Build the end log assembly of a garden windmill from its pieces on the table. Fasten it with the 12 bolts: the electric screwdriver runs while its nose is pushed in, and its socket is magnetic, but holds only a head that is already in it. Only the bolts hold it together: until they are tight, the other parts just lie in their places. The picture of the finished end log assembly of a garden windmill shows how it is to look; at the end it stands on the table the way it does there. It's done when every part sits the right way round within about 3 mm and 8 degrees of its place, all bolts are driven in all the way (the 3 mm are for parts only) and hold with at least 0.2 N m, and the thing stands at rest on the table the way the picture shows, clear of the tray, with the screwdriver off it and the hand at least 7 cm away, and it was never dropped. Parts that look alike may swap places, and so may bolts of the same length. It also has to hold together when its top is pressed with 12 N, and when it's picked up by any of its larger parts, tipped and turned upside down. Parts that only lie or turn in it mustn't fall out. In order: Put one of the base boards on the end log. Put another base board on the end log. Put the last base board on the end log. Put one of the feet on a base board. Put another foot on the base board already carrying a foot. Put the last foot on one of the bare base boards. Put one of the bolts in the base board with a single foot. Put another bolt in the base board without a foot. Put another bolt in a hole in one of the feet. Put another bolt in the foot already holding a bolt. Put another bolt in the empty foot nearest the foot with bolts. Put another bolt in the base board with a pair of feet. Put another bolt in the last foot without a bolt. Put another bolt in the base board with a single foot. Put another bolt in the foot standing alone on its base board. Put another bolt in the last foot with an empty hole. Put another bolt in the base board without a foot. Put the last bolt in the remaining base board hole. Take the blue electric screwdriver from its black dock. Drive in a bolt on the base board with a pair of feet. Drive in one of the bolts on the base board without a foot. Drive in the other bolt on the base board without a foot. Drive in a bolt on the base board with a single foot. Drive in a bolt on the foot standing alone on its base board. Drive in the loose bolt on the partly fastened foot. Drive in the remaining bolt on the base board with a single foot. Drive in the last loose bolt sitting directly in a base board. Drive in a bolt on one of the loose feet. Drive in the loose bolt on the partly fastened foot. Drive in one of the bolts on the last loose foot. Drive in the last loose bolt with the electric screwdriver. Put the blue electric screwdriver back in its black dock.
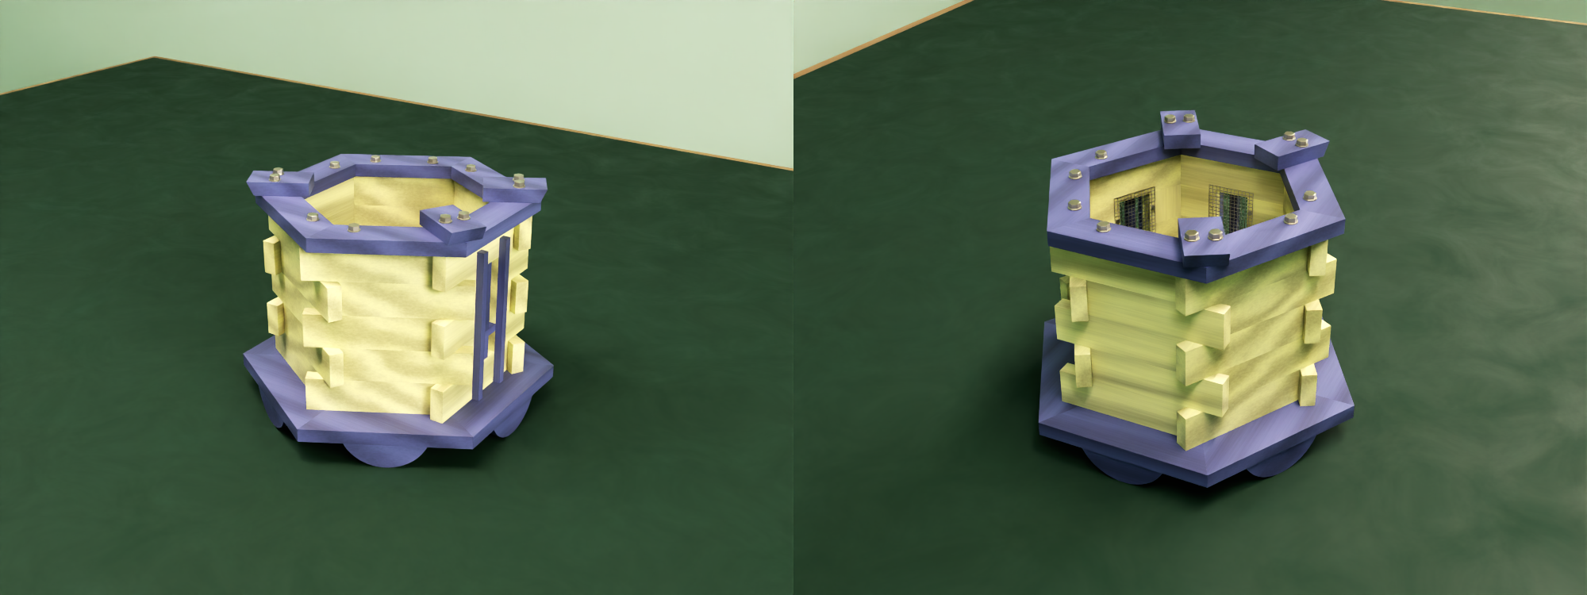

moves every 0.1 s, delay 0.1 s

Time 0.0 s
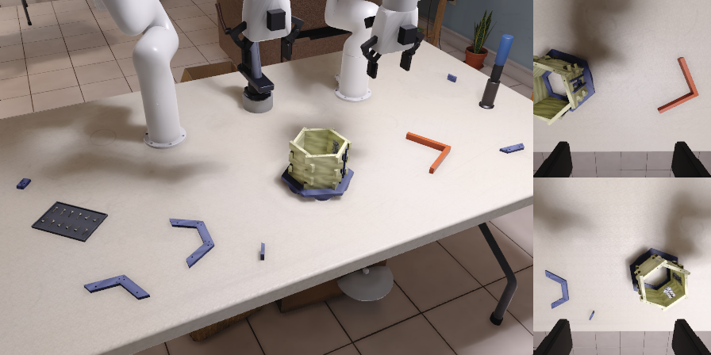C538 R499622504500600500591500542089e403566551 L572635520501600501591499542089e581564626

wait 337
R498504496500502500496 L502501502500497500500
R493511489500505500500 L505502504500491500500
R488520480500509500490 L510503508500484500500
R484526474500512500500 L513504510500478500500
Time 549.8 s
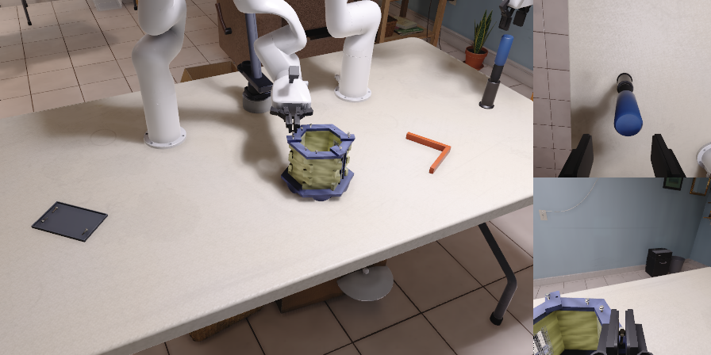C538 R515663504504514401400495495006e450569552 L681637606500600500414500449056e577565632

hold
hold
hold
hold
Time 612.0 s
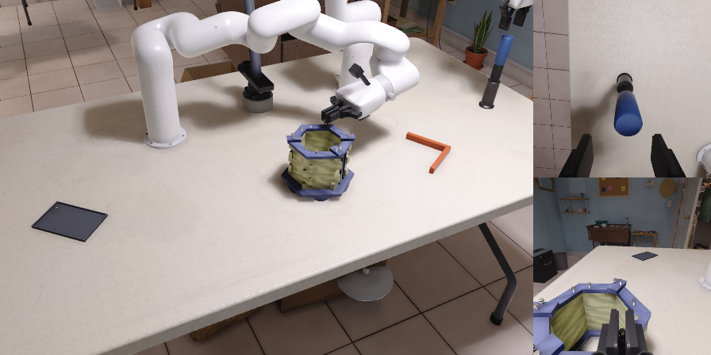C538 R537665518417514446446499584006e495632568 L681637606500600500414500449056e577565632

R500504500
R500504500
R500500500
hold
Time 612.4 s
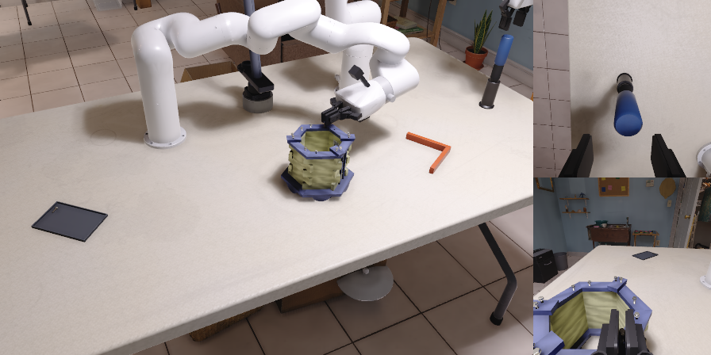C538 R537666518417514446446500584006e495632568 L681637606500600500414500449056e577565632

hold
hold
hold
hold
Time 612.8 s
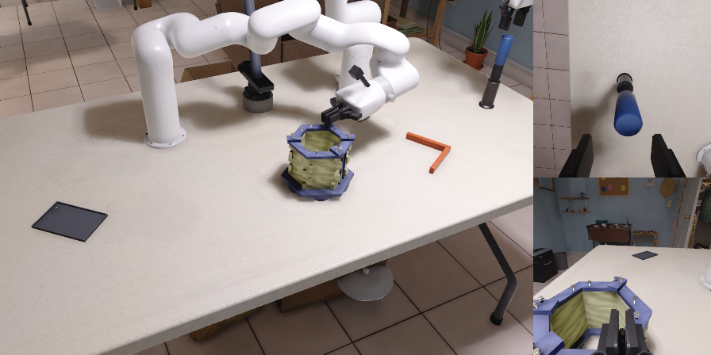C538 R537666518417514446446499584006e495632568 L681637606500600500414500449056e577565632

hold
hold
hold
hold
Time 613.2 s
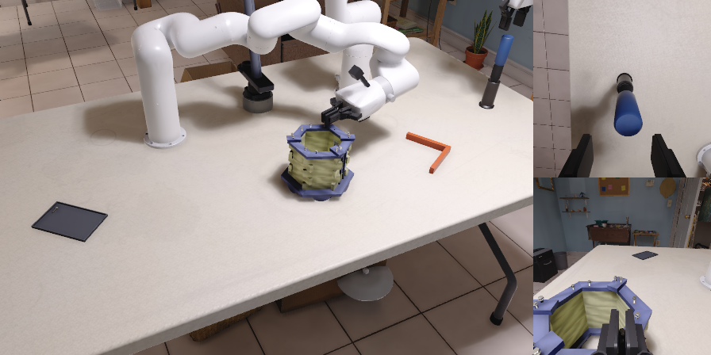C538 R537666518417514446446499584006e495632568 L681637606500600500414500449056e577565632

hold
hold
hold
hold
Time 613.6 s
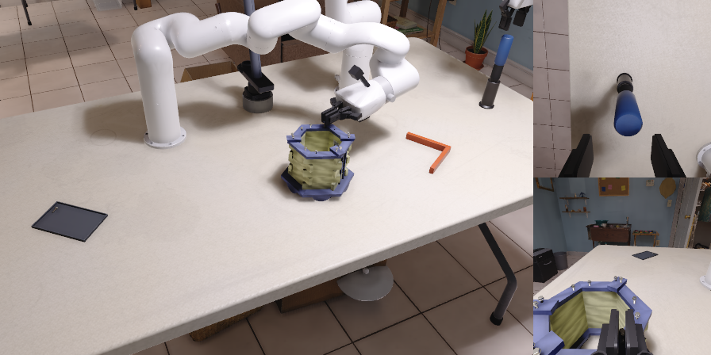C538 R537666518417514446446499584006e495632568 L681637606500600500414500449056e577565632

hold
hold
hold
hold
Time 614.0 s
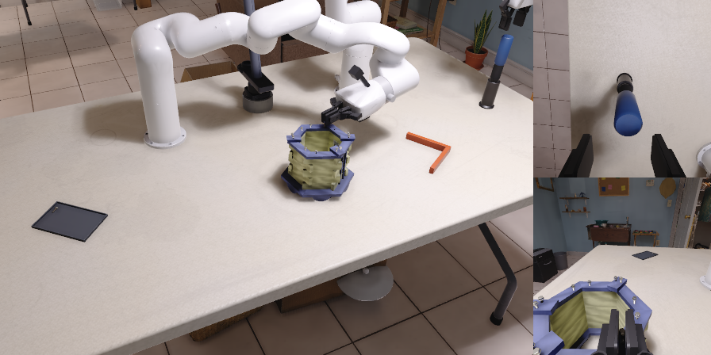C538 R537666518417514446446499584006e495632568 L681637606500600500414500449056e577565632

hold
hold
hold
hold
hold
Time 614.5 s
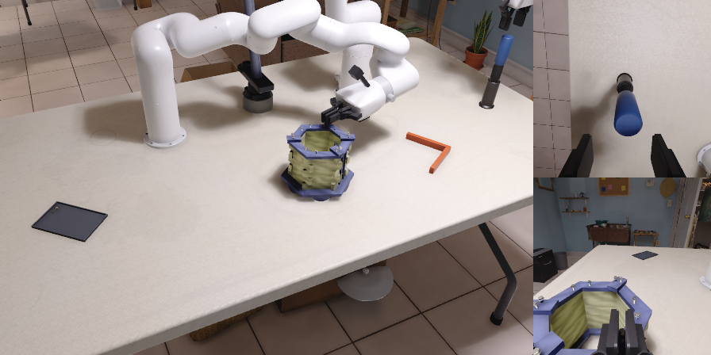C538 R537666518417514446446499584006e495632568 L681637606500600500414500449056e577565632

hold
hold
hold
R500501500
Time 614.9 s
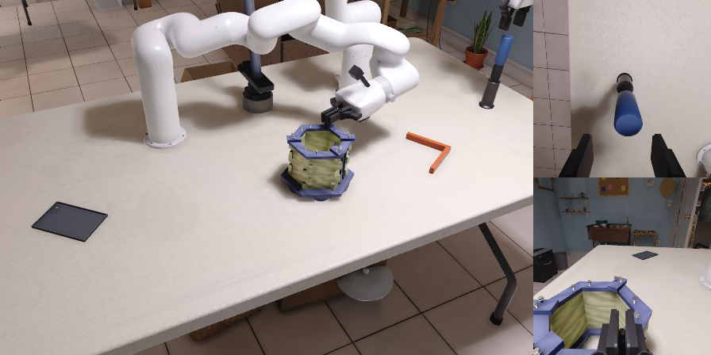C538 R537666518417514446446499584006e495632568 L681637606500600500414500449056e577565632

R500502501
hold
hold
R500501500
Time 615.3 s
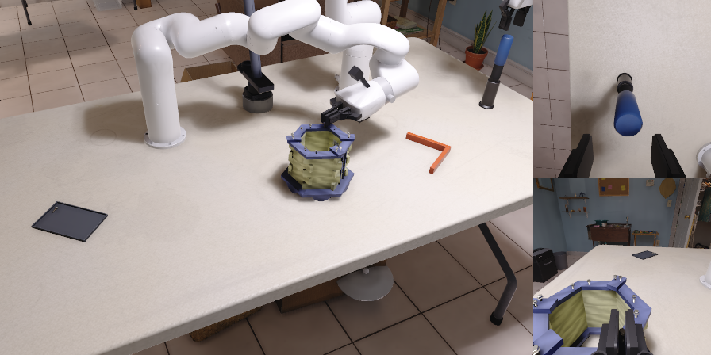C538 R537666518417514446446499584006e495633568 L681637606500600500414500449056e577565632

R500502500
R500502500
R500502500
hold
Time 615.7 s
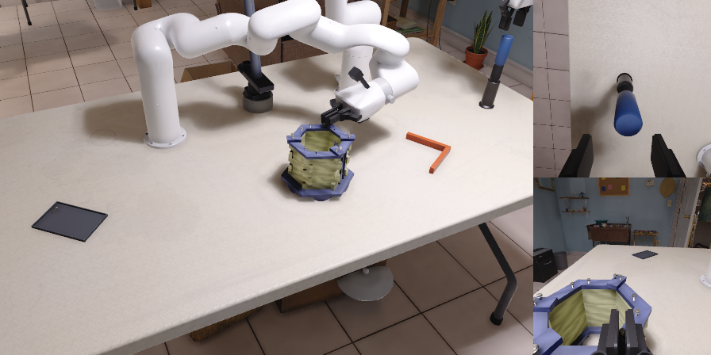C538 R537667518417514446446499584006e495633568 L681637606500600500414500449056e577565632

R500501500
R500501500
hold
hold
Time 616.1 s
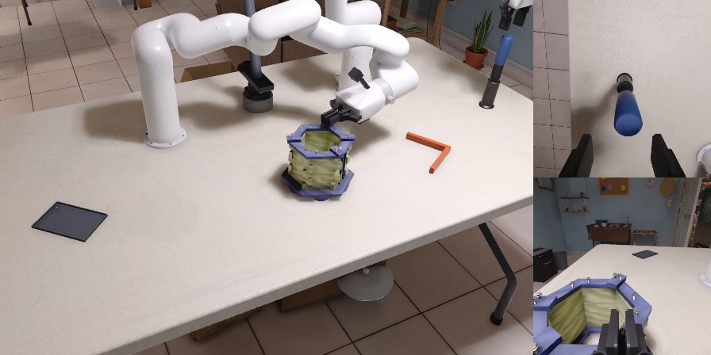C538 R537667518417514446446499584006e495633568 L681637606500600500414500449056e577565632

hold
R500500500
hold
hold
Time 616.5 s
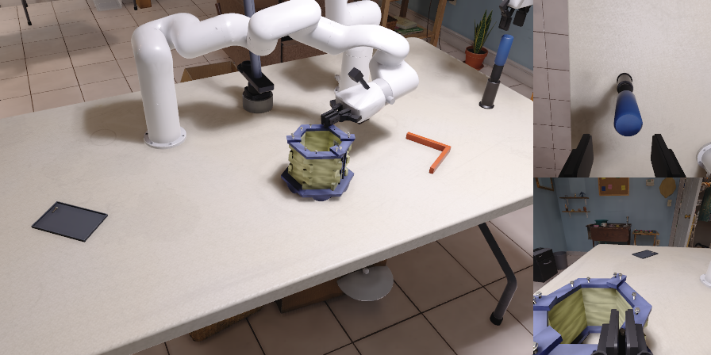C538 R537667518417514446446499584006e495633568 L681637606500600500414500449056e577565632

hold
hold
hold
hold
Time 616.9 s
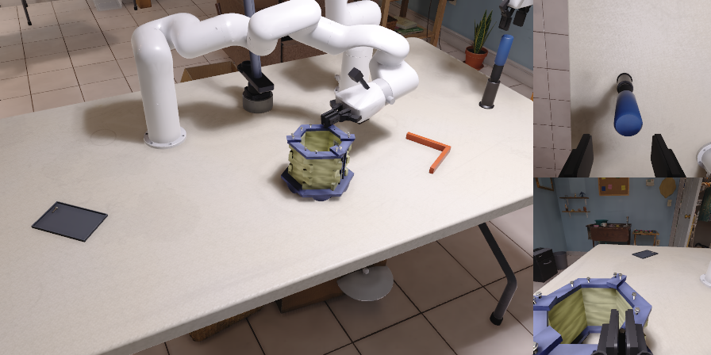C538 R537667518417514446446499584006e495633568 L681637606500600500414500449056e577565632

hold
hold
hold
hold
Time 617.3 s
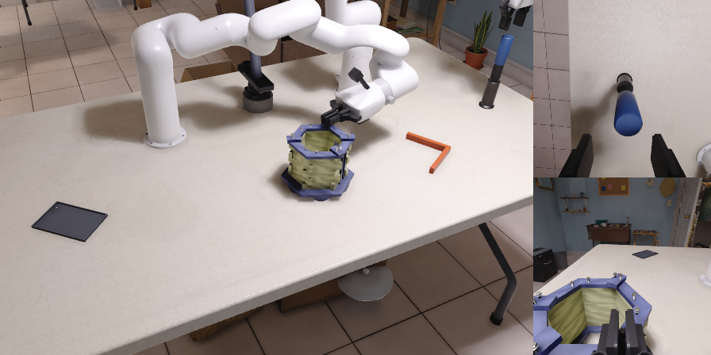C538 R537667518417514446446499584006e495633568 L681637606500600500414500449056e577565632

hold
hold
hold
hold
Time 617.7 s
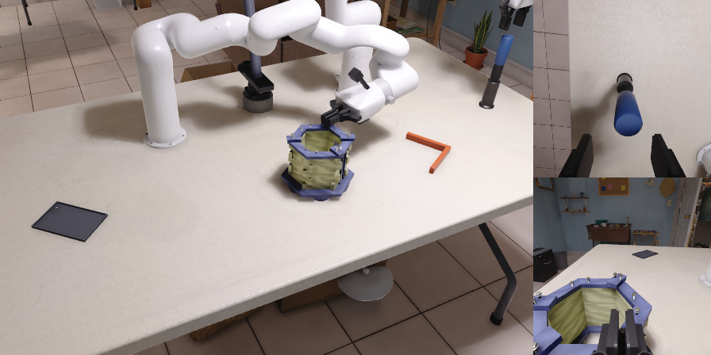C538 R537667518417514446446499584006e495633568 L681637606500600500414500449056e577565632

hold
R500500500500500500514
R500500500500500500506
hold
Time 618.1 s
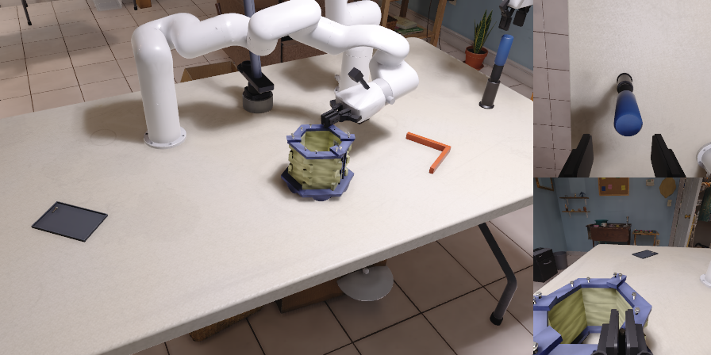C538 R537667518417514446446499584006e495633568 L681637606500600500414500449056e577565632

hold
hold
hold
hold
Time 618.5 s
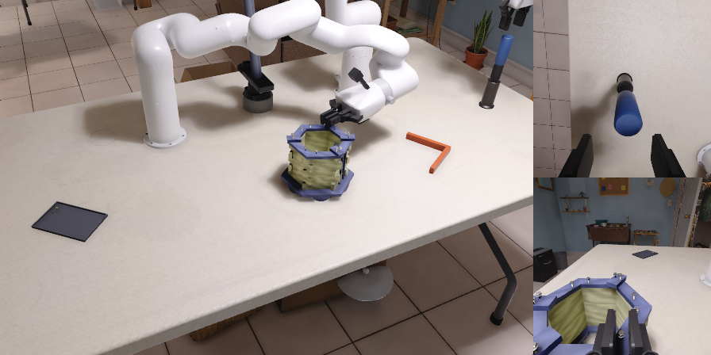C538 R537667518417514446446499584012e495633568 L681637606500600500414500449056e577565632

hold
hold
hold
hold
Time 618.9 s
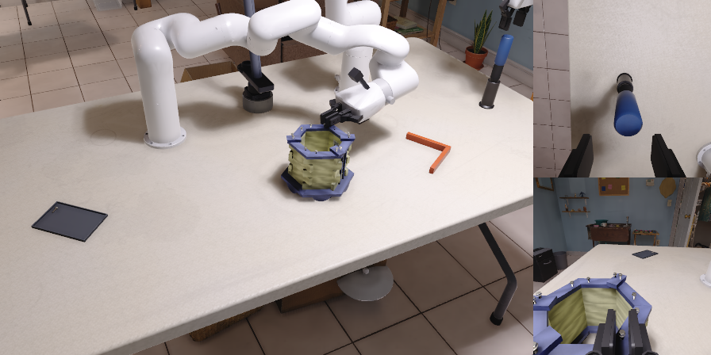C538 R537667518417514446446499584012e495633568 L681637606500600500414500449056e577565632

hold
hold
hold
hold
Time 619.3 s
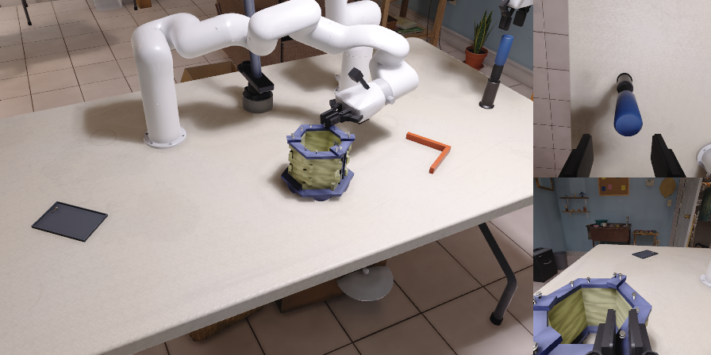C538 R537667518417514446446499584012e495633568 L681637606500600500414500449056e577565632

hold
hold
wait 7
R500498500
R499488500
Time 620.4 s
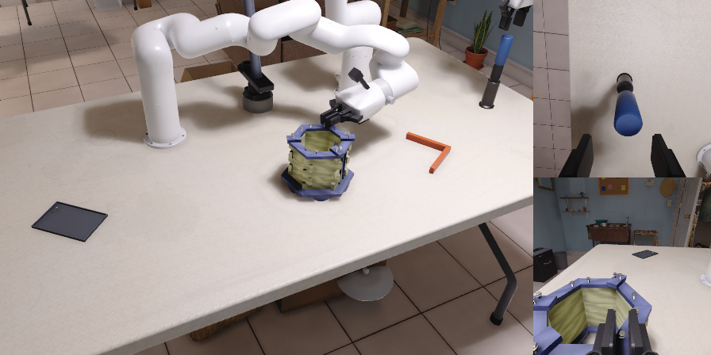C538 R537667518417514446446499584012e495633568 L681637606500600500414500449056e577565632

R498478497500501499500
R494477487499503494500
R489483475498505490500
R486487465498508486500
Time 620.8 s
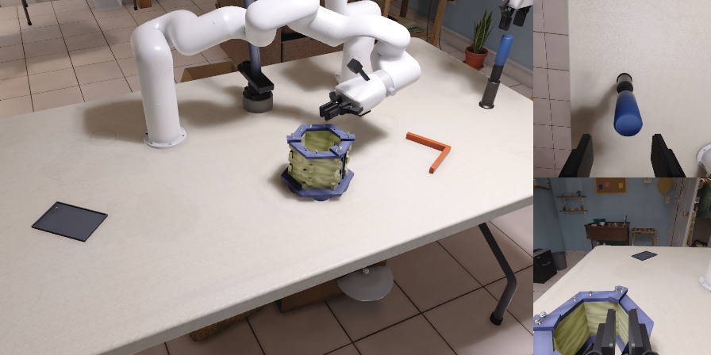C538 R535660514416518449448503585012e494627569 L681637606500600500414500449056e577565632

R485489462499509483500
R483490458498509482500
R484489459498509482500
R483491457498509482500
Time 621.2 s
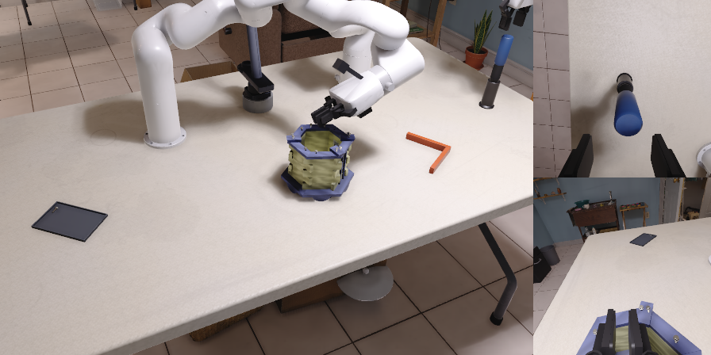C538 R529655498417536458461516591012e491612565 L681637606500600500414500449056e577565632

R482490456498509482500
R482490456498509481500
R482490456498509482500
R484491457498509482500
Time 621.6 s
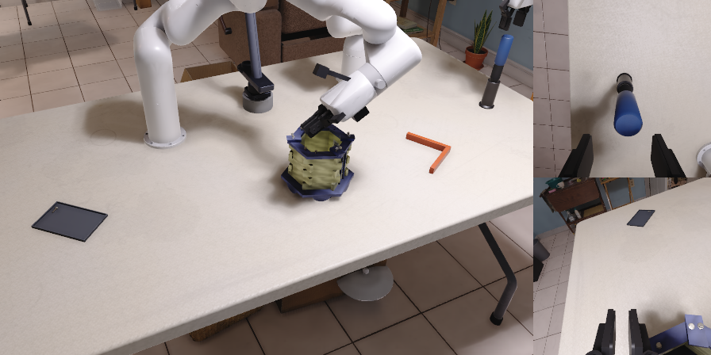C538 R522652480423555468480526594012e486600559 L681637606500600500414500449056e577565632

R484491457498509482500
R484490457498510482500
R481489457499511483500
R477491462500512485500
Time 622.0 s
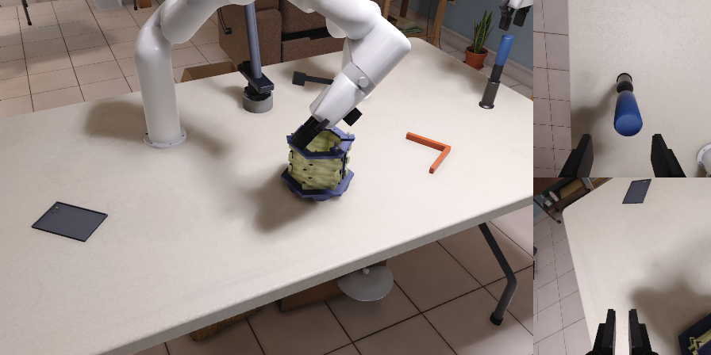C538 R516648462435572477501531595012e481592551 L681637606500600500414500449056e577565632

R472494470501513486503
R463497478502514486500
R455498483503516486500
R454500487503515487496
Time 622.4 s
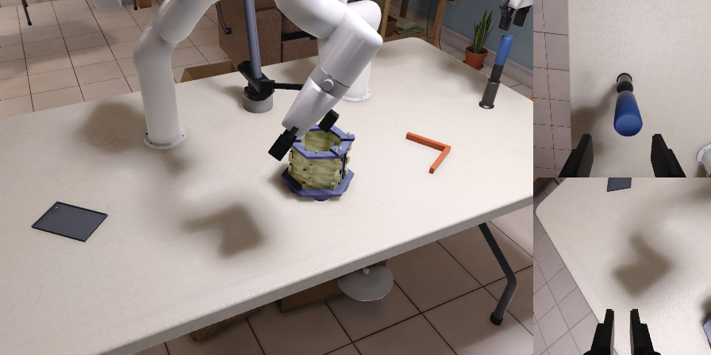C538 R502645451447584490525527593015e475586543 L681637606500600500414500449056e577565632

R455502488503515488500
R454500487503515487500
R453500487503516487500
R455501487503515488500
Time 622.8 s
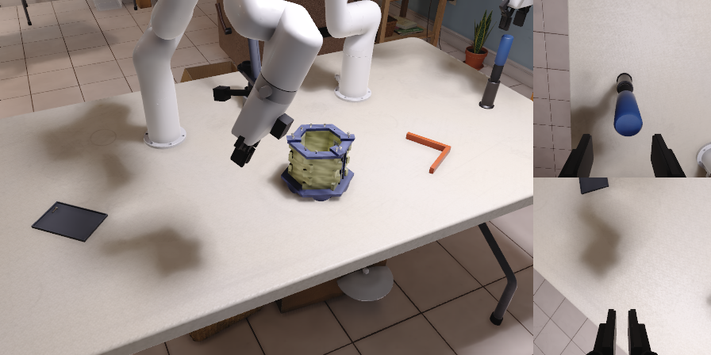C538 R484646445463593504549516586011e464578540 L681637606500600500414500449056e577565632

R455501486503515490500
R453501486501515491500
R450501486500515493500
R451500487500514496500
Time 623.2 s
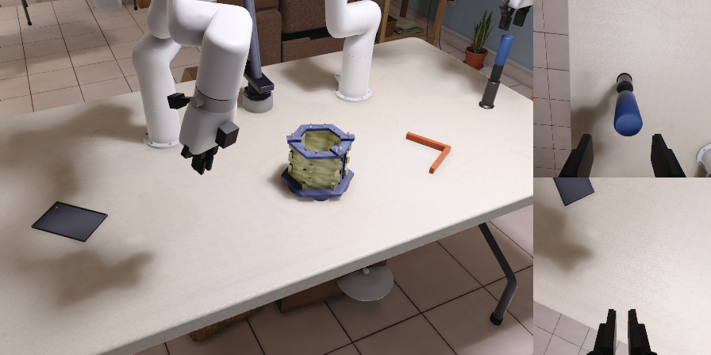C538 R464646440478597513568505573011e456574535 L681637606500600500414500449056e577565632

R450499486499514498500
R448498485498515500500
R448499485498515501500
R451502489499514501500
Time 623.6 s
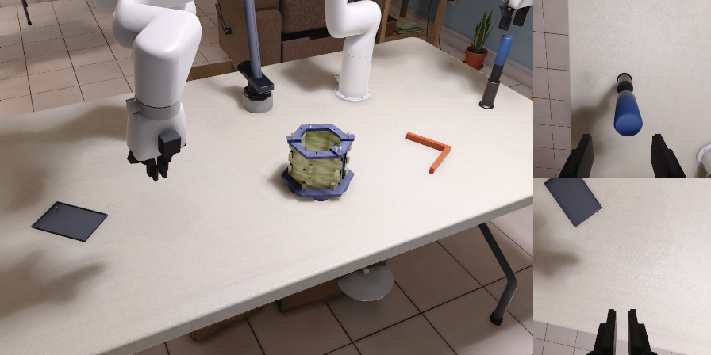C538 R443646434483597516582505557011e452574530 L681637606500600500414500449056e577565632

R451507495498514501500
R453515505498515502500
R458521514498514502500e496496505
R461526522499514502500
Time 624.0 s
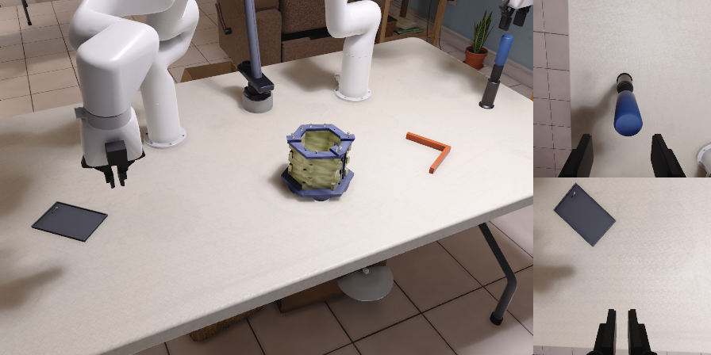C538 R424650433485597517592507539011e450575526 L681637606500600500414500449056e577565632

R461528525499514501500
R462528526498514501500
R462529526498514502500
R462528526499514502500
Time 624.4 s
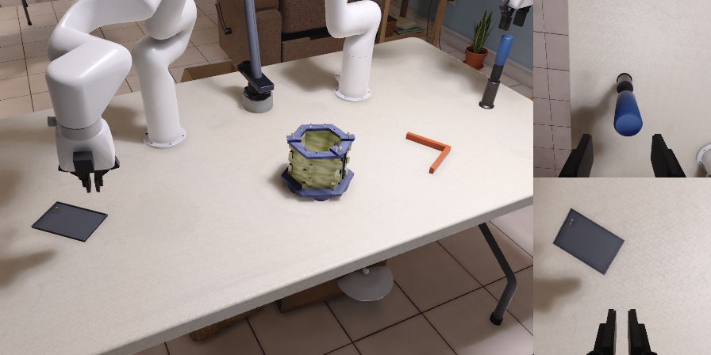C538 R408662443487597519598509520011e448573529 L681637606500600500414500449056e577565632

R463527527499515502500
R462527526499515502500
R463529526499514502500
R462530526499514503500
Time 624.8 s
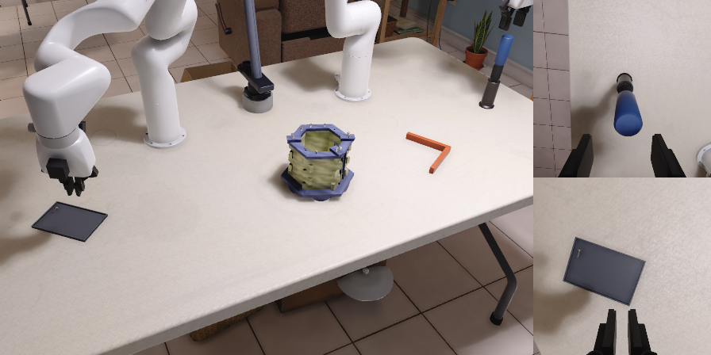C538 R392673454489597520599512498011e447572529 L681637606500600500414500449056e577565632

R464529525498514502500
R464528525499514502500
R466524523499513502500
R473520518499510502500
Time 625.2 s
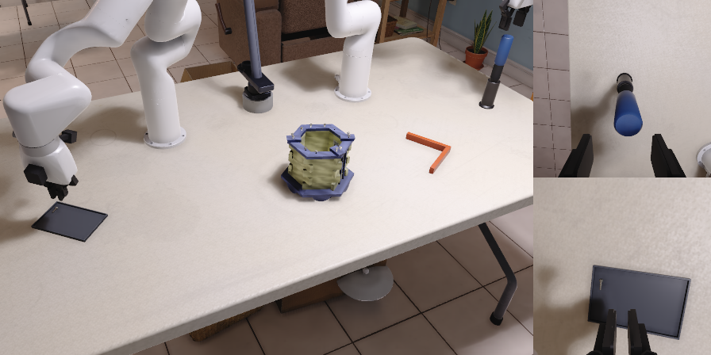C538 R377685464490597521597514478011e445575523 L681637606500600500414500449056e577565632

R480514513499507501500
R490507506
R497502502
hold
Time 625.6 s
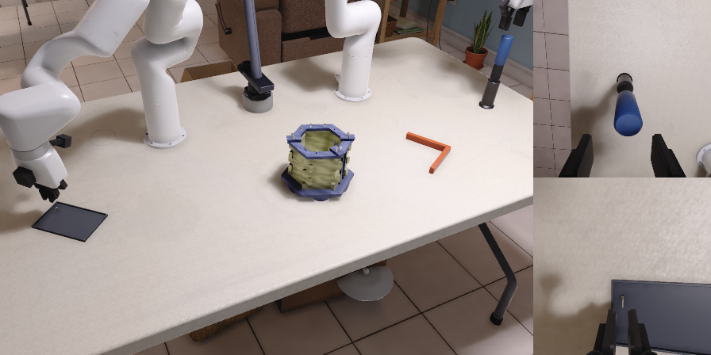C538 R370690469491597522594515470011e443577517 L681637606500600500414500449056e577565632

hold
R500500500
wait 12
R500503502500501500500
R501508507500502500500
R501514512500502500500
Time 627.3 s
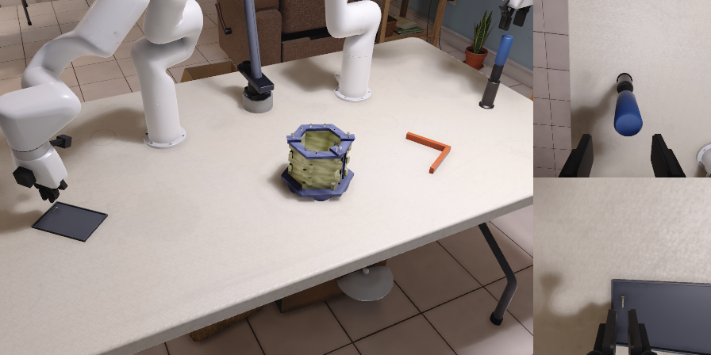C538 R370691469491597521594515470011e443577517 L681637606500600500414500449056e577565632

R501515512500502501500
R501514510
R500513505
R498510503
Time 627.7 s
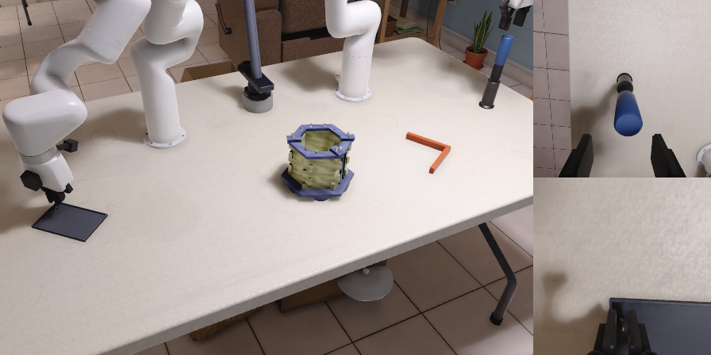C538 R370696473491597522593516467011e444577516 L681637606500600500414500449056e577565632

R500505500
hold
hold
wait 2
R500501500
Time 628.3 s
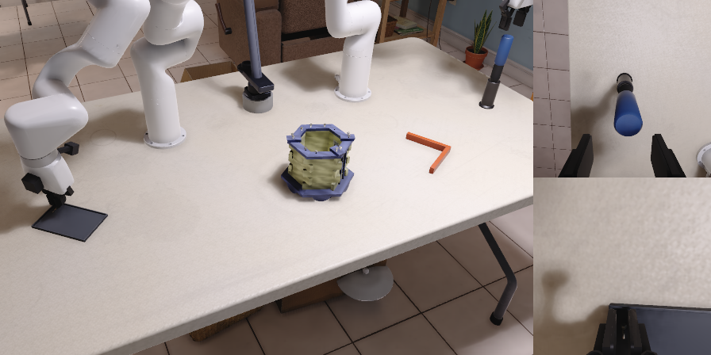C538 R370698474491597522593516467011e443578515 L681637606500600500414500449056e577565632

R500502499
R500503499
R500502499
R500503500
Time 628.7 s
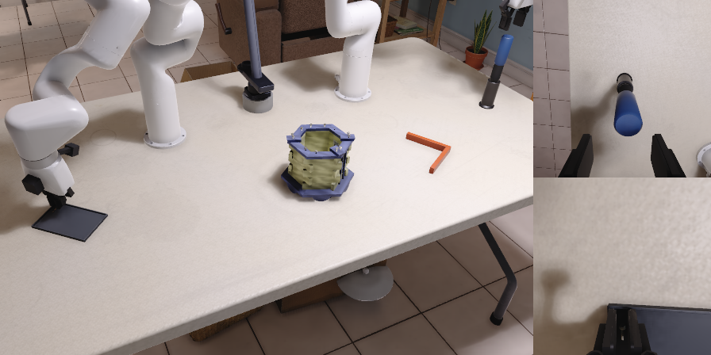C538 R370699473491597522593516467011e443579514 L681637606500600500414500449056e577565632

R500503500
R500503500
R500503500
R500503500
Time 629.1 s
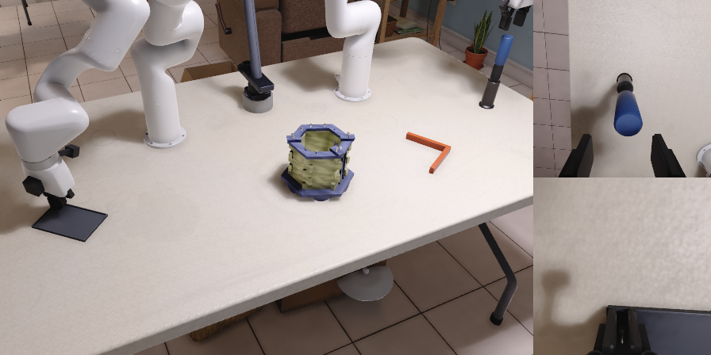C538 R370700473491597522593516468011e443579513 L681637606500600500414500449056e577565632

R500500500
hold
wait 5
R502500499500506500500
R504499498500514500500
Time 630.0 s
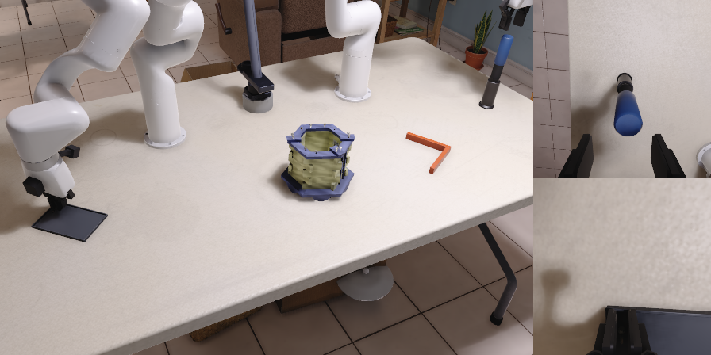C538 R370700473491597522593516467011e443579513 L681637606500600500414500449056e577565632

R505499496500518500500
R505500496500519500500
R504500497498514497500
R501500500496507494500
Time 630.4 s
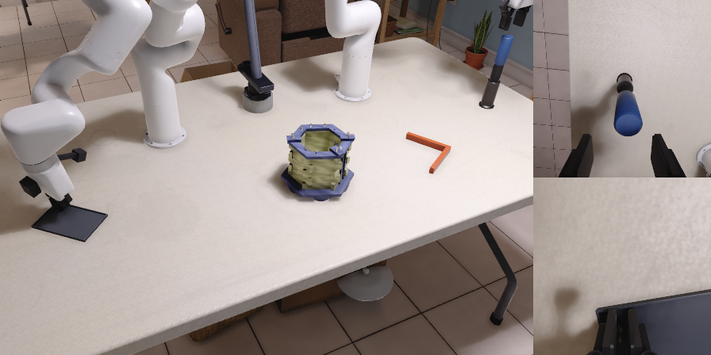C538 R372700472497597523582516445011e445581511 L681637606500600500414500449056e577565632

R498499502494502492500
R499500501494500491500
R499499500495500494500
hold
